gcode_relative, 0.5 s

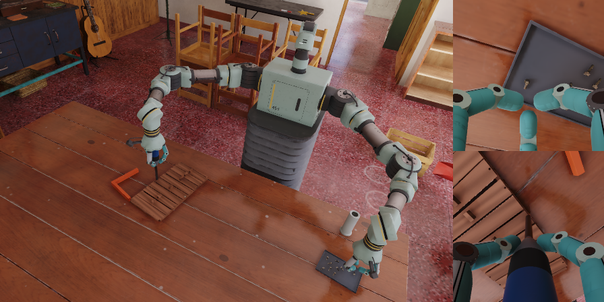R 546 -399 122, -1 0 -100, -96 -27 1, 21, tips 0 -18 145, 17 9 146, -17 9 146. L 550 470 32, 0 0 -100, 73 -68 0, 13, tips 0 15 132, 12 -7 132, -13 -7 132. Base. Camera 1289 244 997, -71 -30 -64, -45 89 8

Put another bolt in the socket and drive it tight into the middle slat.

T1 G91 G1 X0.0 Y0.0 Z0.0 A0.0 B0.0 C0.0 S6.7
T1 M100 (middle) -0.6 -1.1 0.3
T2 G91 G1 X0.0 Y0.0 Z0.0 A0.0 B0.0 C0.0 S13.3
